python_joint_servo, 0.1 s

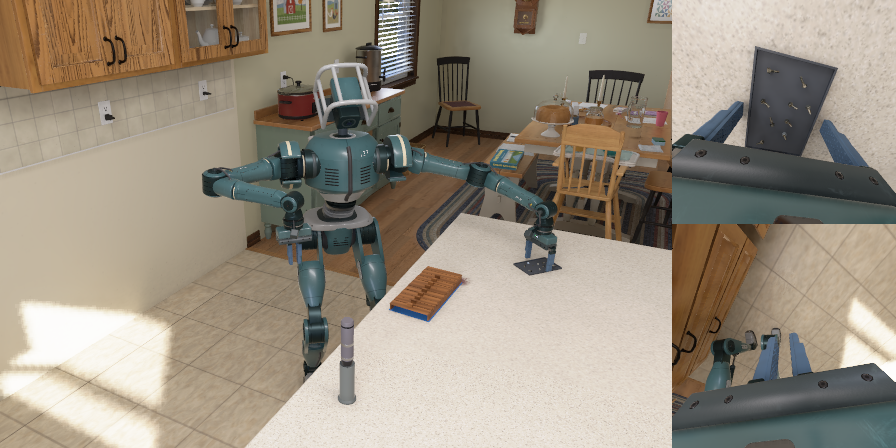R joints 93 60 -97 117 -91 86 50, 400 -249 132, 0 0 -100, 12 -99 0, 17. L joints 51 73 -59 48 -94 78 -109, 391 672 23, 0 0 -100, -99 -16 0, 108. Torso joints 342. Base. Camera 2105 -468 985, -90 19 -39, 21 98 0
right.servo_j([1.624, 1.054, -1.692, 2.051, -1.586, 1.493, 0.875])
right.gripper.move(0.017)
left.servo_j([0.890, 1.266, -1.035, 0.830, -1.632, 1.358, -1.897])
left.gripper.move(0.108)
torso.move(0.342)
base.move(0.000, 0.000, 0.000)

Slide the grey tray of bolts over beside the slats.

left.servo_j([0.878, 1.253, -1.037, 0.813, -1.629, 1.340, -1.904])
